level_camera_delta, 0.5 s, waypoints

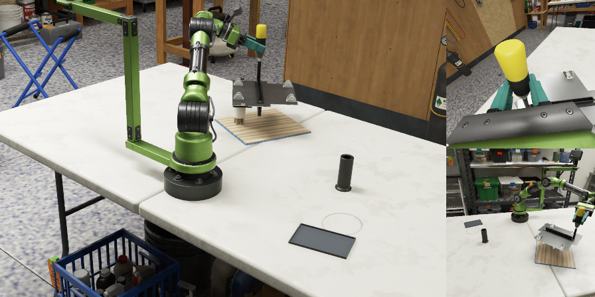R 151 593 2104, 92 40 -1, -1 0 -100, 35. Camera 1618, 1 43 90, 100 -3 0

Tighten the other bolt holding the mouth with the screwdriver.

R500506498500500500490
